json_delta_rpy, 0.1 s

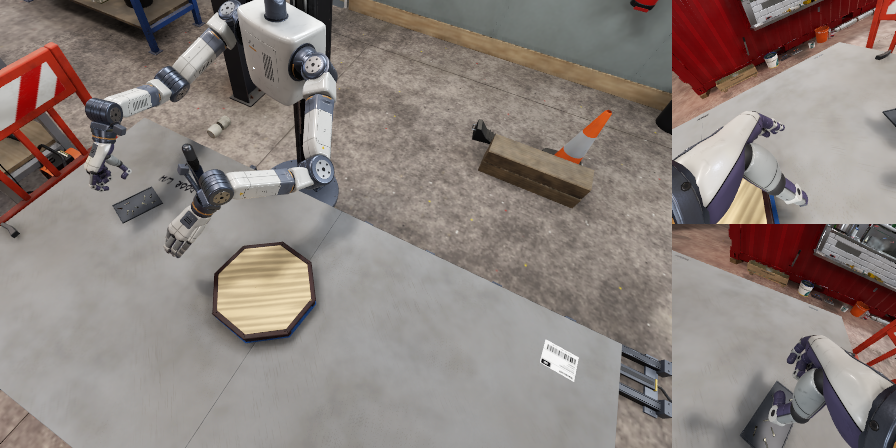R 751 -1 170, -3 29 -96, 99 12 1, 29, tips 16 17 107, 16 78 107, 6 44 74, -10 41 66, -21 39 59. L 703 305 176, 4 -34 -94, -100 -10 -1, 96, tips 15 12 123, 21 -102 125, 4 -106 126, -13 -107 121, -28 -104 102. Base. Camera 799 948 1048, -42 -34 -84, -69 72 5

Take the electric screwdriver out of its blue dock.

{"left": {"position": {"x": -9.3, "y": -8.8, "z": 4.4}, "rotation": {"roll": -4.0, "pitch": -0.1, "yaw": 0.1}}}
